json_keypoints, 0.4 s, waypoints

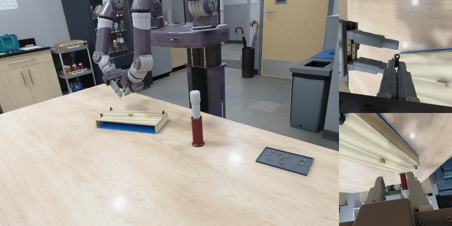R 416 -16 130, 0 73 -69, -100 0 0, 40. L 425 17 142, -1 -74 -67, 0 67 -74, 6. Base. Camera 1014 999 487, -60 -70 -39, -73 68 -10
{"right": {"points": [416.1, -102.9, 212.7, 446.1, -15.7, 130.3, 386.3, -15.9, 130.0]}, "left": {"points": [426.1, 106.0, 222.6, 425.4, 25.6, 132.6, 425.4, 8.0, 152.1]}, "base": [0.0, 0.0, 0.000]}

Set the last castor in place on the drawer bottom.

{"right": {"points": [414.8, -127.4, 211.5, 444.8, -40.2, 129.1, 385.0, -40.4, 128.8]}, "left": {"points": [429.2, 132.8, 236.5, 421.0, 63.7, 137.9, 423.4, 45.3, 153.6]}}
